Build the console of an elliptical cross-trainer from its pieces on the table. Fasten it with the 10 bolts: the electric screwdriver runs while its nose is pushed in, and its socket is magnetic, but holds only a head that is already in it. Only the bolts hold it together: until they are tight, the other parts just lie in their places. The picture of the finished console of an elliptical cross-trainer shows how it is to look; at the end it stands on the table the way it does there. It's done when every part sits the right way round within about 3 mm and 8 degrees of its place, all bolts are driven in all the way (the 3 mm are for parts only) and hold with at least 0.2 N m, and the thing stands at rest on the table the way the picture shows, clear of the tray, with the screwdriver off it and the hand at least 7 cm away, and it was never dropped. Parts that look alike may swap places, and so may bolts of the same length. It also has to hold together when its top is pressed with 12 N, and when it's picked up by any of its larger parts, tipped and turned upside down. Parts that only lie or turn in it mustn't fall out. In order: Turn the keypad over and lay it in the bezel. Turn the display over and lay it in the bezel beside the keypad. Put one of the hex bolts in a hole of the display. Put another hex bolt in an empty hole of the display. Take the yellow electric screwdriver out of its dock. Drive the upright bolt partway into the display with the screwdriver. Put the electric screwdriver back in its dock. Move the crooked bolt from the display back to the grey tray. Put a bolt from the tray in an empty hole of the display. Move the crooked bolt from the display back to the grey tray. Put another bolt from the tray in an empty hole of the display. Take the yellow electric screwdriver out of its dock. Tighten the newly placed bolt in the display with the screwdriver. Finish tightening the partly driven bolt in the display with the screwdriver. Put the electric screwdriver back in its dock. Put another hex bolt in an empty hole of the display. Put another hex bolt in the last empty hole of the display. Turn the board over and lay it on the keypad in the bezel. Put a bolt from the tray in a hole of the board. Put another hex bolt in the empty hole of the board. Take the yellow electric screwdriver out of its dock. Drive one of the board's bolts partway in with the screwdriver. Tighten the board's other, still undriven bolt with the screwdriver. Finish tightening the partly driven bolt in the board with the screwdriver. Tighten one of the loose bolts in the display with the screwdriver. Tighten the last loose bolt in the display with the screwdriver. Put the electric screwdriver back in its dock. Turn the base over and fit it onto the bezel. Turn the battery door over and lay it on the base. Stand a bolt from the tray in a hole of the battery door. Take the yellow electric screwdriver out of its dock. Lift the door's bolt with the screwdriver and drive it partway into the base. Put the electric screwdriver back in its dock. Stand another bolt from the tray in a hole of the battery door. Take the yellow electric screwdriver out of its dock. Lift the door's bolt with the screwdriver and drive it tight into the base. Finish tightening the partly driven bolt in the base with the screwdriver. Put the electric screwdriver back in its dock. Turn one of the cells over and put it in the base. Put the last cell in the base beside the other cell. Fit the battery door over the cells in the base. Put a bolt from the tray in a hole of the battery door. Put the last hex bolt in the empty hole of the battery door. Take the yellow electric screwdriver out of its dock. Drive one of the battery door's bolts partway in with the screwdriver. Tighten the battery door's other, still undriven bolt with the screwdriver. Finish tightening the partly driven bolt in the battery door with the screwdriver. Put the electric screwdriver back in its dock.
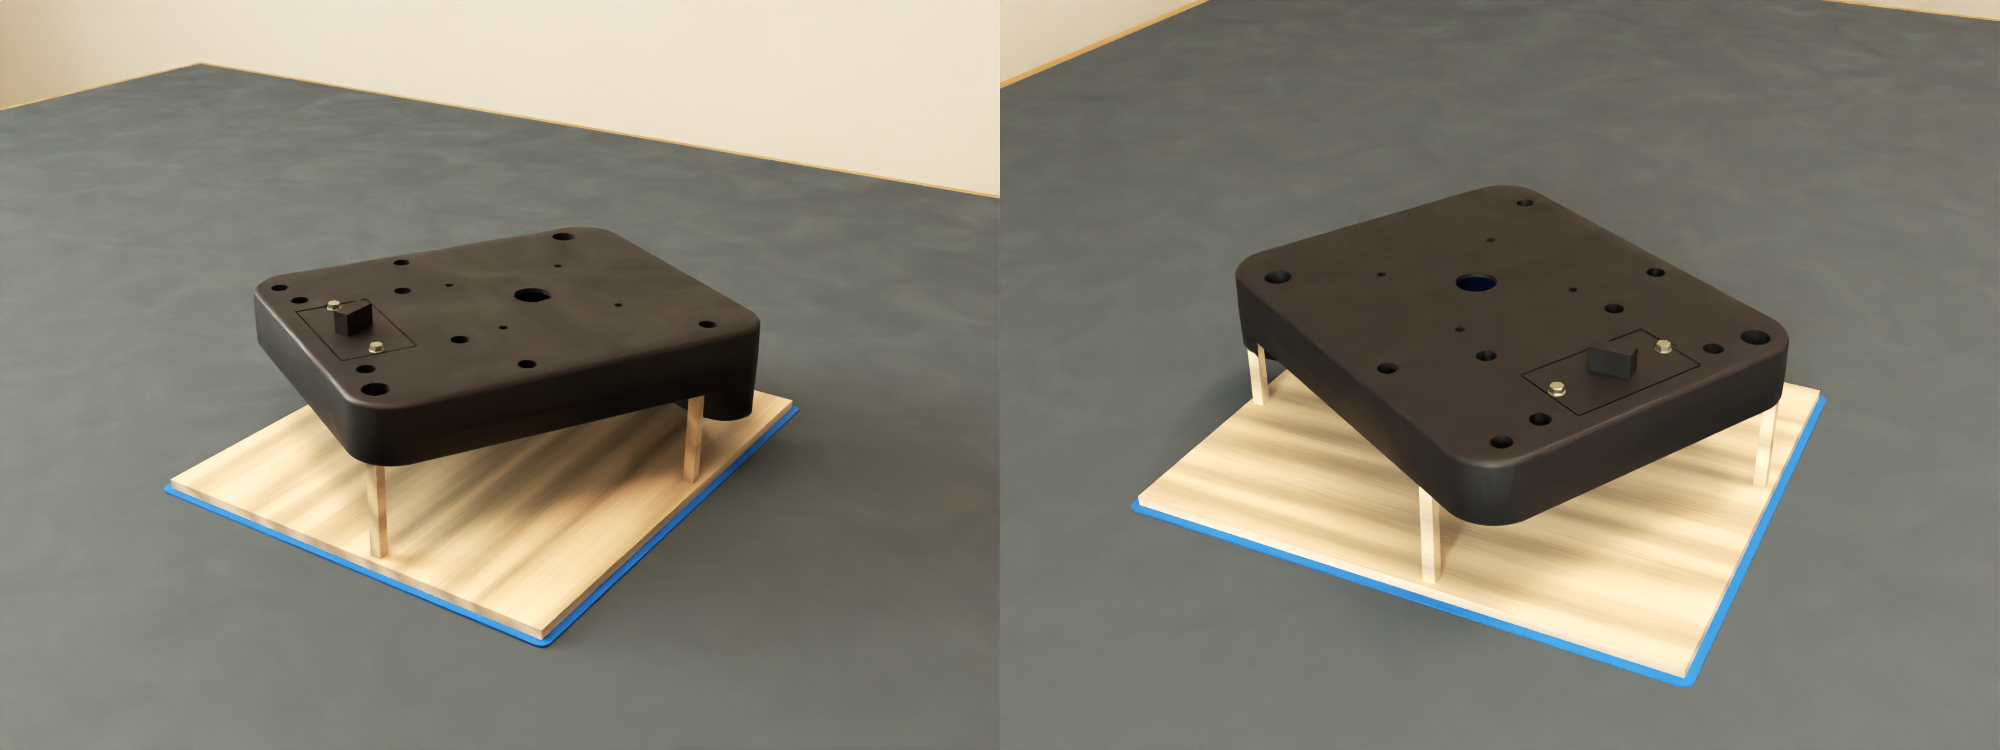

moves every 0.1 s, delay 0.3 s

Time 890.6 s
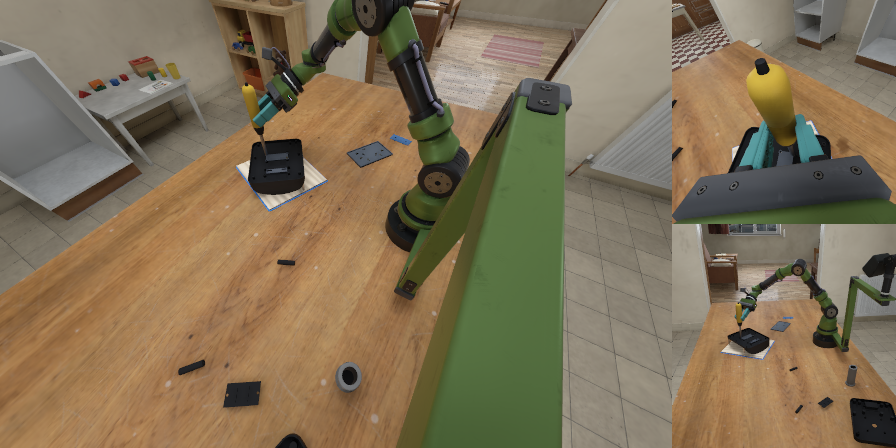C554 R438585406423552463457500590033e515516368

hold
R500505500
hold
R500504499
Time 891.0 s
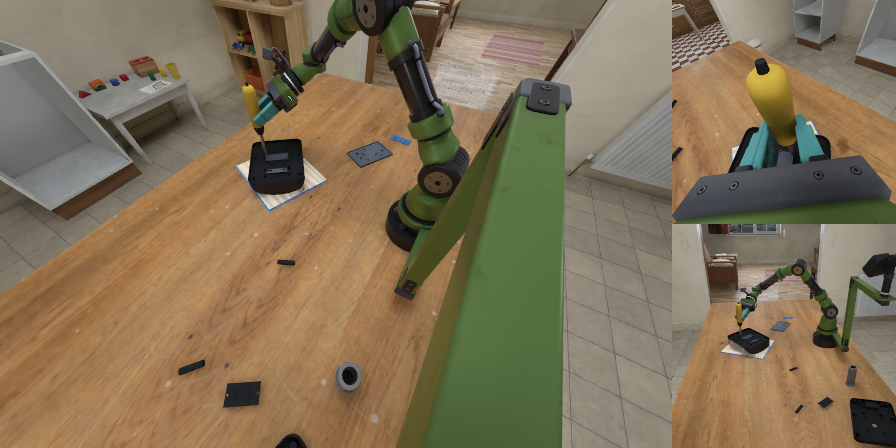C554 R438585406423551463457500590033e515516368

hold
hold
R500504500
hold
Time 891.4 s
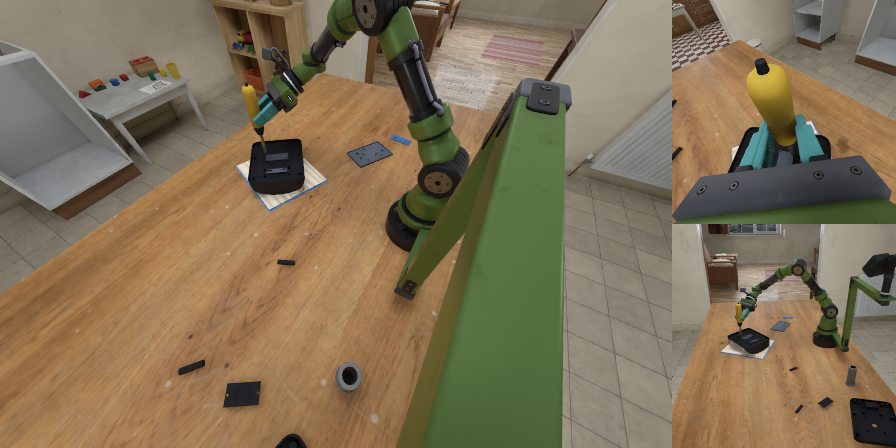C554 R438585406423552463457500590033e515516368

hold
hold
hold
hold
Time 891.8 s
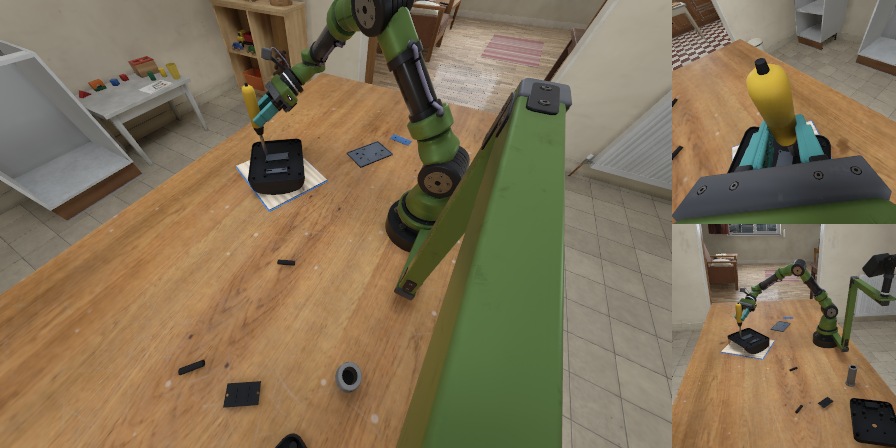C554 R438585406423552462456500590033e515516369

hold
hold
hold
hold
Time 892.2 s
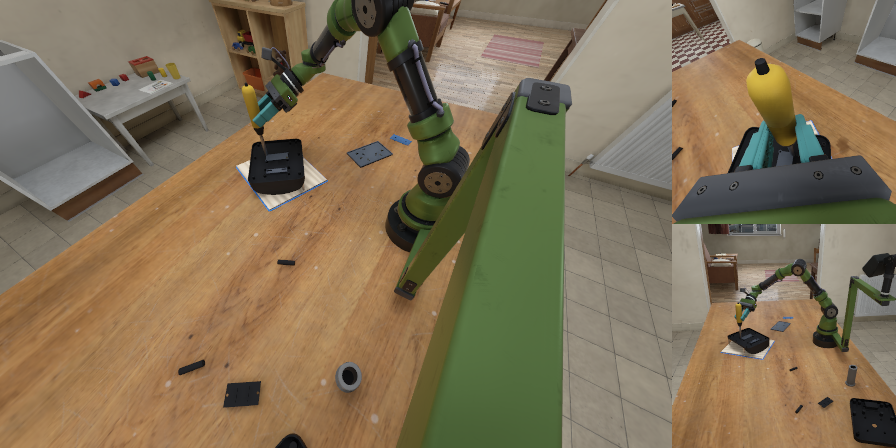C554 R438585406423552463456500590033e515516368

hold
hold
hold
hold
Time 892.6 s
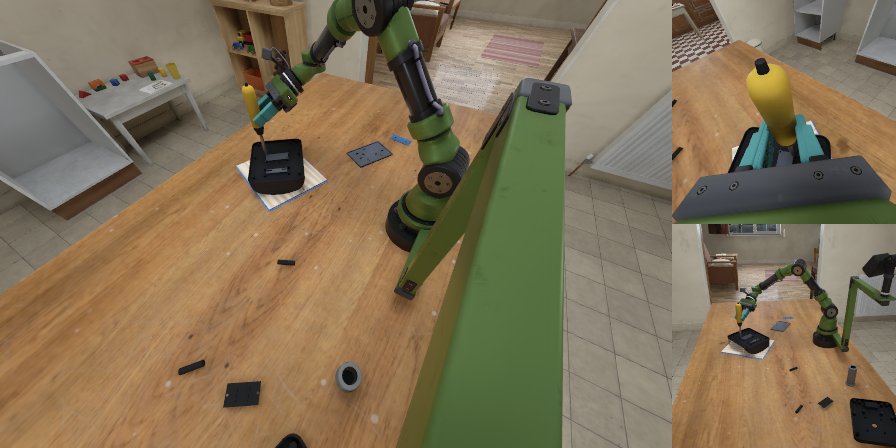C554 R438585406423552463456500590033e515516368

R500494500500498500500
R500482500500495500500
R499482500500496500500
R499488501
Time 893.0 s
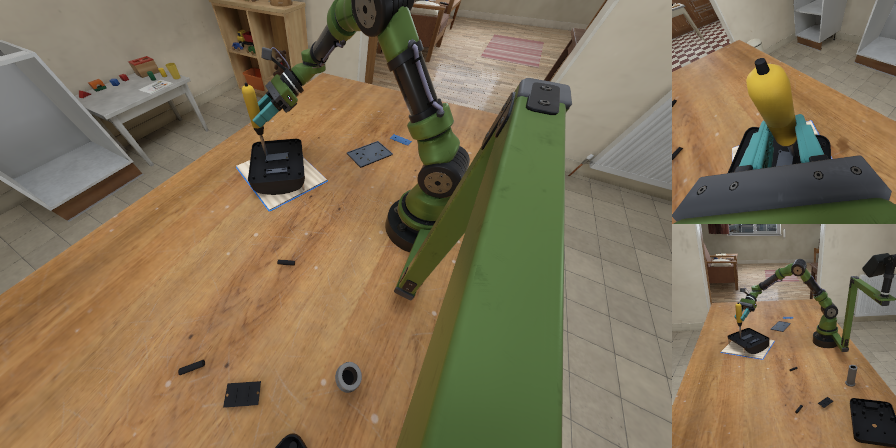C554 R438585406423552463456500590033e515516368

R500495500
hold
hold
hold
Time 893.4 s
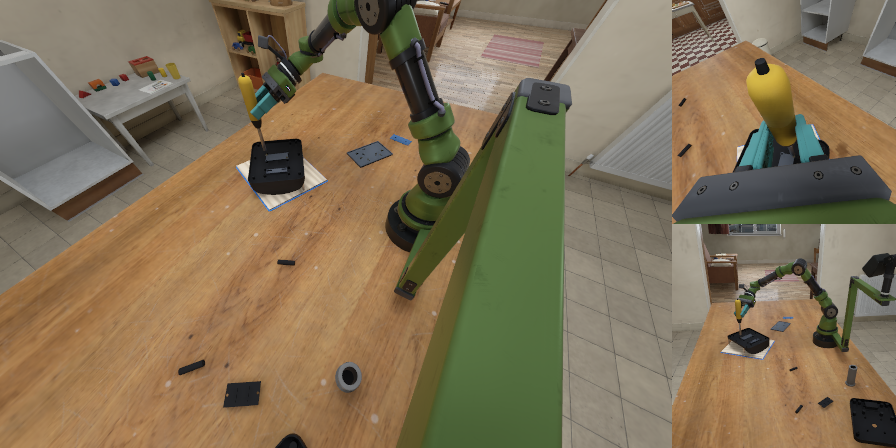C554 R438580406425552459452500588033e516516369

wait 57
R502499500
R507498499
R515497497
R524498494500499500500
R528499493
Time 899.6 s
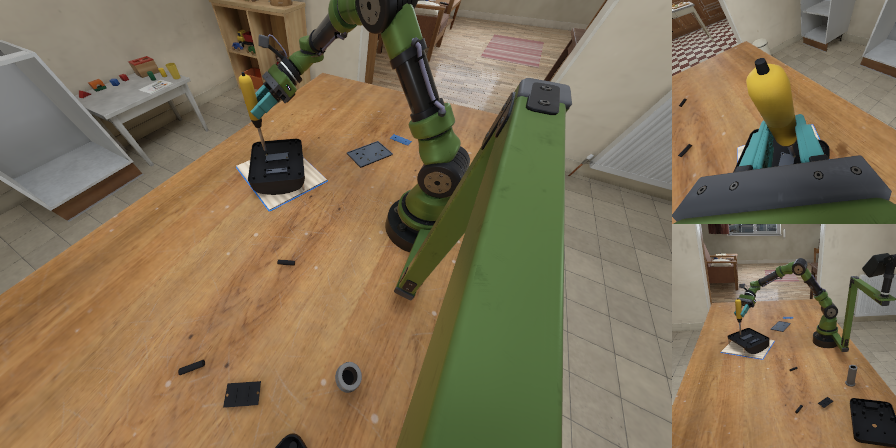C554 R439579405425552459452500588033e517515368

R528499492
R523500493500500499500
R517501495
R510503497
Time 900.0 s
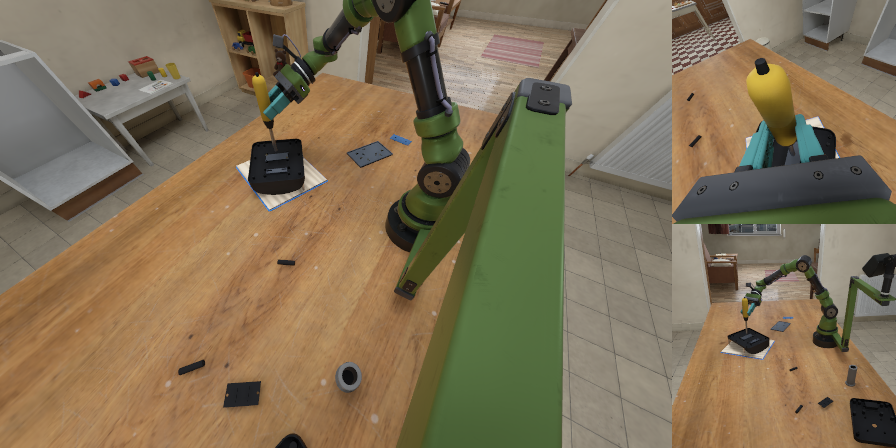C554 R449579403425552459452500588033e522511366

R505506500
R503507501
R501505500
R500503500
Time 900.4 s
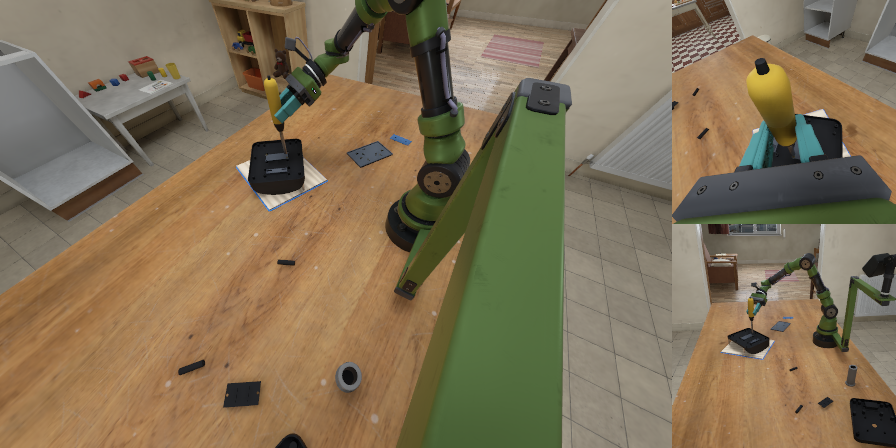C554 R456580401426553459452500588033e526509364

hold
hold
hold
hold
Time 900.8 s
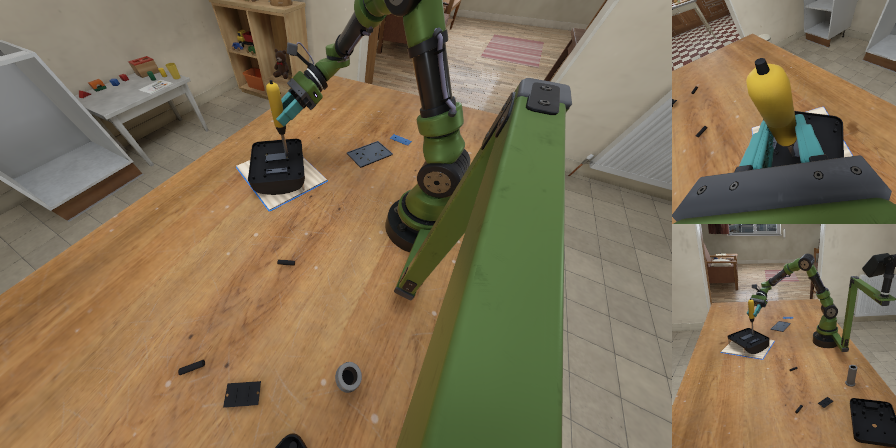C554 R456582401426553459452500588033e525509365

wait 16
R500500500
R499501500
R499502500
hold
R500502499
R501503499
hold
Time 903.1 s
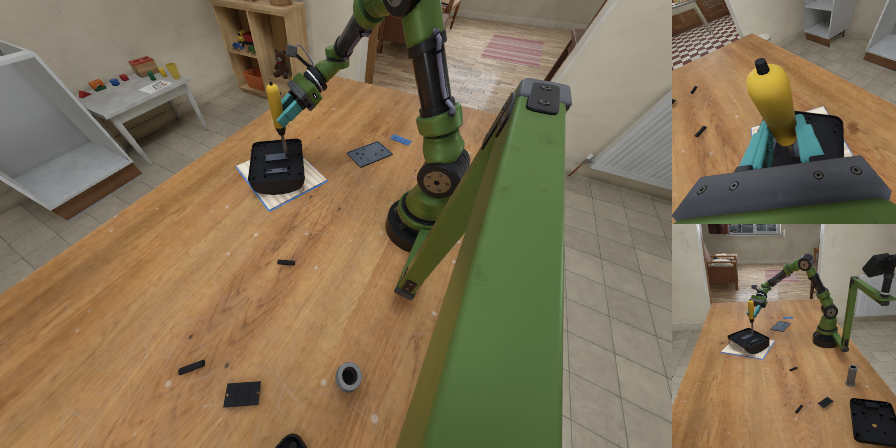C554 R456583401426553459452500588033e525510365

R501503499
R501505499
hold
R501504500
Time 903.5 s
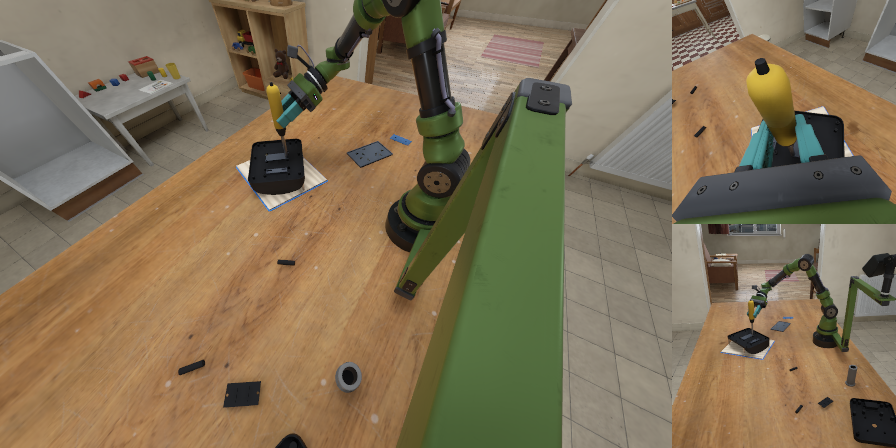C554 R456583401425552459452500588033e525510365

hold
R500502499
R500501499
hold
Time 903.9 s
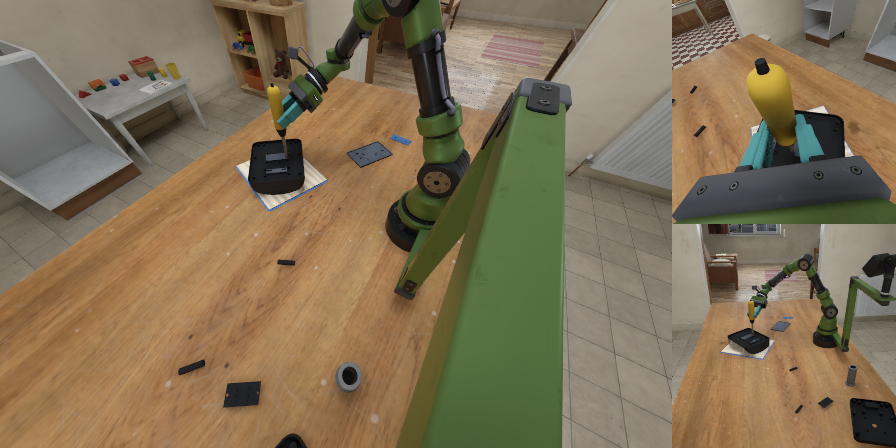C554 R456584401425552459452500588033e524510366

hold
hold
hold
hold
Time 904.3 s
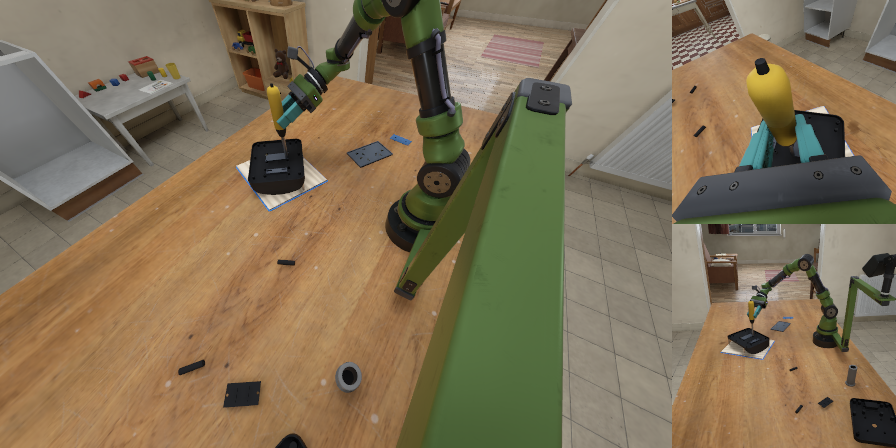C554 R456584401425553459452500588033e524510365

hold
hold
hold
hold
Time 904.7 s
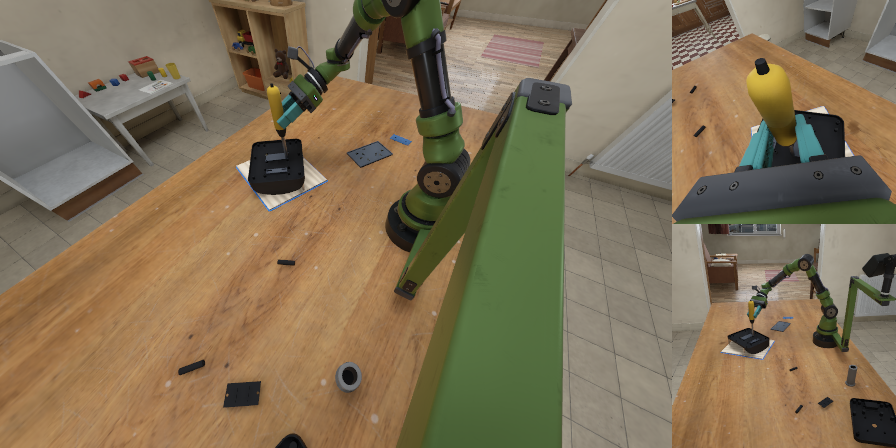C554 R456584401425552459452500588033e525510365

hold
hold
hold
hold
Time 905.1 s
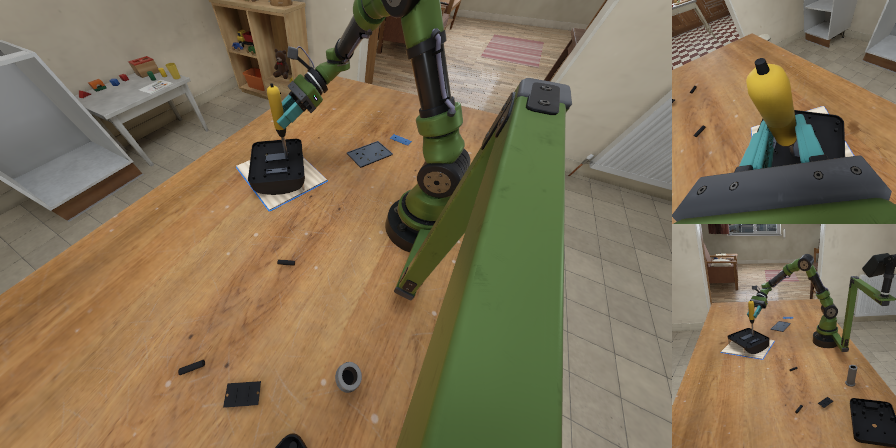C554 R456584401425552459452500588033e525510365

hold
hold
hold
R500502500
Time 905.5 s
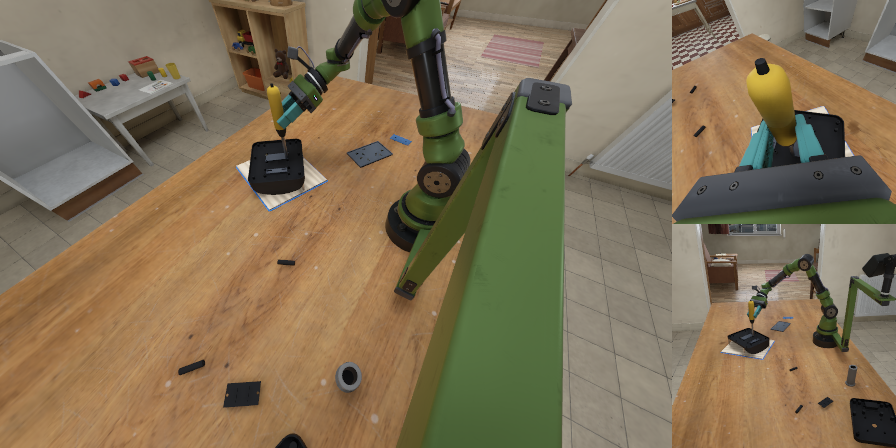C554 R456584401425552459452500588033e525510365

R501503500
R501504500
R501505500
R501505499
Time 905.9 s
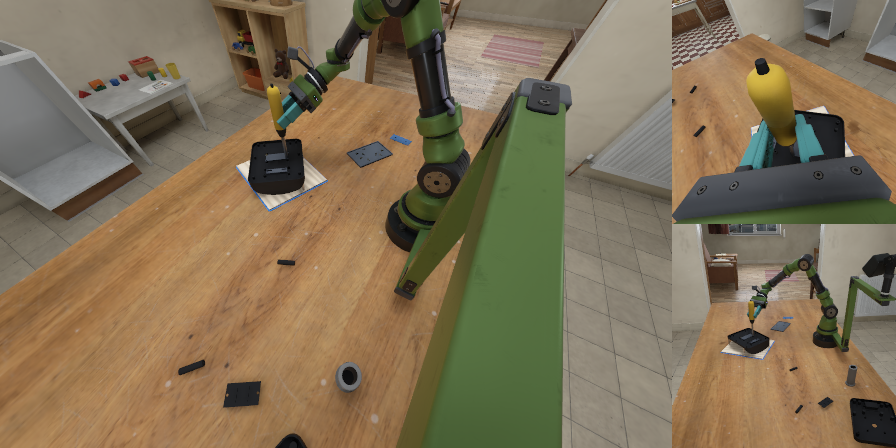C554 R456584401425552459452500588033e524510365

hold
R501504499
hold
R501504499
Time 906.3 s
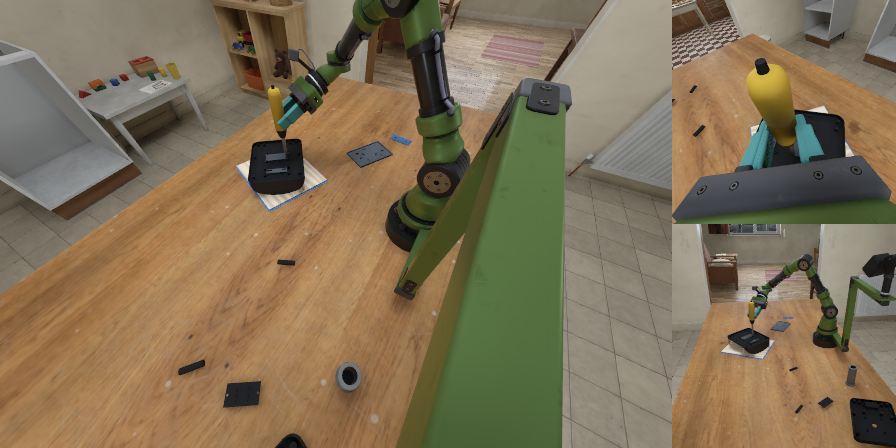C554 R456585401425552459452499588033e524510366

hold
hold
R500504499
hold
